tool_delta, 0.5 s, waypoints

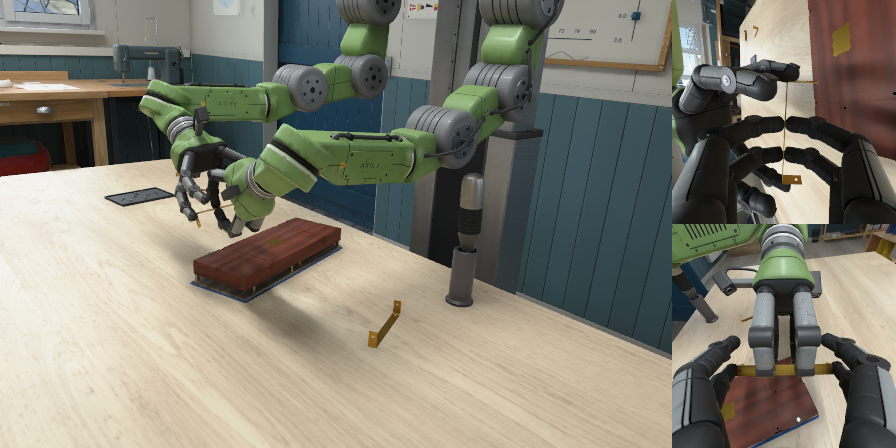R -168 261 888, 57 51 -64, -77 7 -63, 90, tips 18 -57 148, 18 49 148, -18 64 147, -18 -65 147. L -176 282 900, -51 51 69, 38 86 -35, 0, tips 19 8 130, 18 -7 130, -18 -8 130, -18 8 130. Base. Camera 423, 1 32 95, 100 -5 0

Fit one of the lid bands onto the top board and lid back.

R500500500500500500499t500500500i500500500m500488502r500511502 L500500500500500500515t500507500i500491501m500491501r500508500 B500500500
